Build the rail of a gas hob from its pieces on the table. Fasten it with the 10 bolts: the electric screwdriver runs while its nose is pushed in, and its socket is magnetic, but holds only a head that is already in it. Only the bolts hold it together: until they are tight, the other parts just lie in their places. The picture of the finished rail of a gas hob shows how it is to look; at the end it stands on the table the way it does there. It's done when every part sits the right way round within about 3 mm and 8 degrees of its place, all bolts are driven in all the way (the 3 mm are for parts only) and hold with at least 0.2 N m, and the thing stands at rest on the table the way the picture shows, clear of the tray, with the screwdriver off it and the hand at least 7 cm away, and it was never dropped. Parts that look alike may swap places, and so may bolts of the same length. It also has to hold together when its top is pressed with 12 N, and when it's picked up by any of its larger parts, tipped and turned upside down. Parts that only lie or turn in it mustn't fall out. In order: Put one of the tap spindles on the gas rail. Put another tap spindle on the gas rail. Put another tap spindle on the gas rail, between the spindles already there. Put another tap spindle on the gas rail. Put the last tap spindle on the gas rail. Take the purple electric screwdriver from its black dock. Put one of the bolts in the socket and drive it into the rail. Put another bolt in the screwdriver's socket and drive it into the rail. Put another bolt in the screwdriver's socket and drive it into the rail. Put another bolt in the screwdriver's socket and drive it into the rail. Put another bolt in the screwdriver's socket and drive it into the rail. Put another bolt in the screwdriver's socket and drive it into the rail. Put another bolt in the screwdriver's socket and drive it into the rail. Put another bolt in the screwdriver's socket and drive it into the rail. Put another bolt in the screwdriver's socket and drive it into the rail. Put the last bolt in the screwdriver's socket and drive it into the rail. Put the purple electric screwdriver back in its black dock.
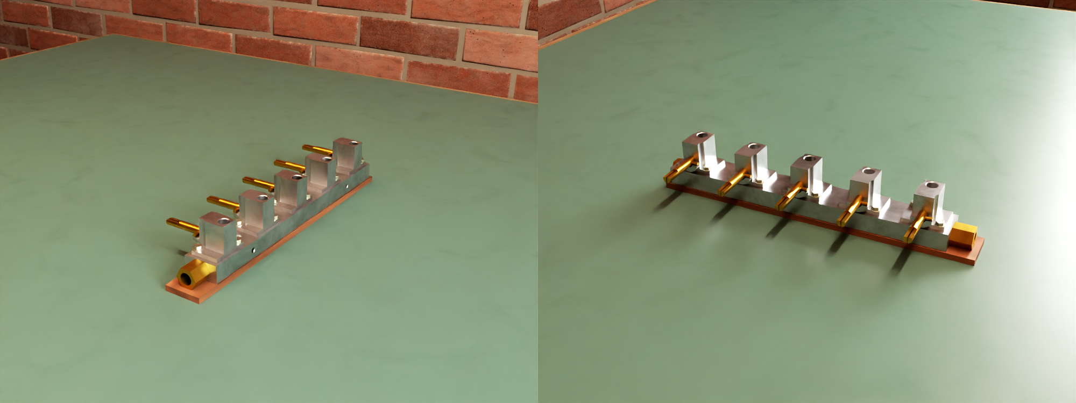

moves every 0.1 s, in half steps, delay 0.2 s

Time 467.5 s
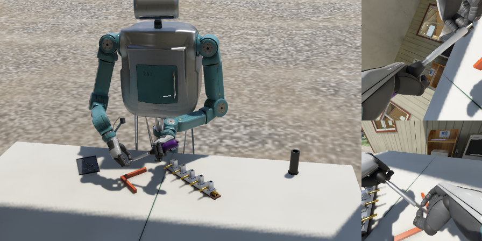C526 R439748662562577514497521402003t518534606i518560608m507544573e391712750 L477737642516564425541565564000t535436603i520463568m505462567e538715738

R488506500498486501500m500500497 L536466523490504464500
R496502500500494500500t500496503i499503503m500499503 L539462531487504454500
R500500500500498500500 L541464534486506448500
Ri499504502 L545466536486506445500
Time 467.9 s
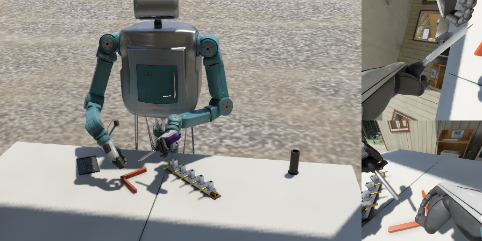C526 R435751662560577522511520403000t518540603i519555605m506544570e386710746 L484731645526555420556559559000t535436603i520463568m505462567e545715739

Rm500501502 L546464535484504445500e553482508
Rt500499500 L546464535484502445500
L546466531485502446500
L544472528487502450500
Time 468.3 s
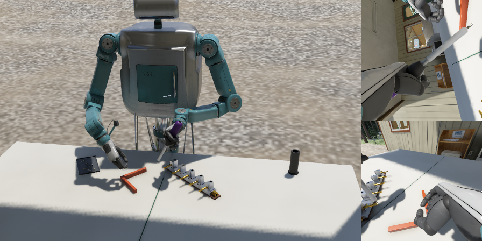C526 R435751662560577523512520403001t518535607i518559608m506543574e386710746 L494723653540531414578537550000t535436603i520463568m505462567e556712742

L534482522488500460500
L520498514492500479500
L509508507497500490500
L506510503499498494500
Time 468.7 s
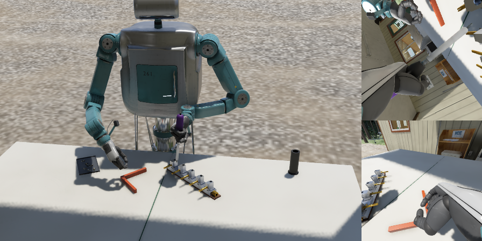C526 R435751662560577523512520403002t518535606i518560608m506544574e386710746 L502717658545508411588514546000t535436603i520463568m505462567e566707744

L506510503499498494500
L505508504
Li501492489
L501502502
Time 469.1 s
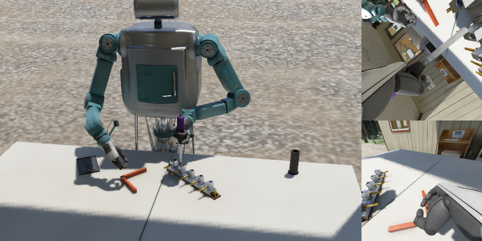C526 R435751662560577523511520403002t518535606i518560608m506544574e386710746 L504719659546503411588511546000t535436603i520463568m505462567e567707745

hold
hold
L500498500
hold
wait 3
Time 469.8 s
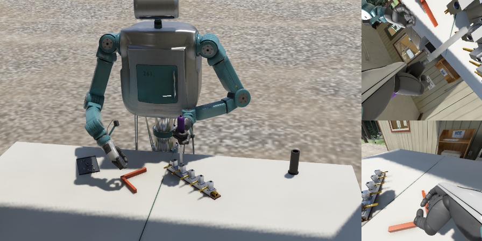C526 R435751662560577523511520403002t518535606i518560608m506544574e386710746 L504719659546503411588511546000t535436603i520463568m505462567e567706745

hold
hold
hold
Lm500490490
hold
hold
hold
Li501492490
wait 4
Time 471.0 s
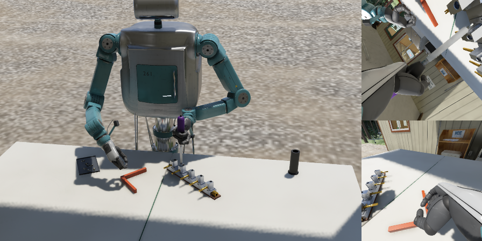C526 R435751662560577523511520403002t518535606i518560608m506544574e386710746 L504719659546503411588511546000t535436603i520463568m505463566e567706745

hold
hold
hold
Li502492490
hold
hold
hold
Lm501490491
hold
hold
Lm500490491
hold
hold
Li501492490
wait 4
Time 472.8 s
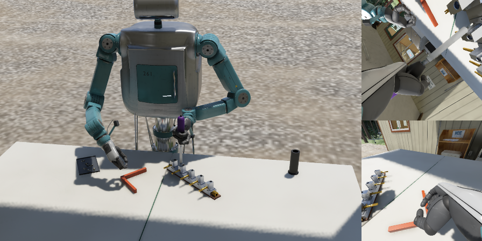C526 R435751662560577523511520403002t518535606i518560608m506544574e386710746 L504719659546503411588511546000t535436603i520463568m506463567e567706745

hold
hold
Lm500490491
hold
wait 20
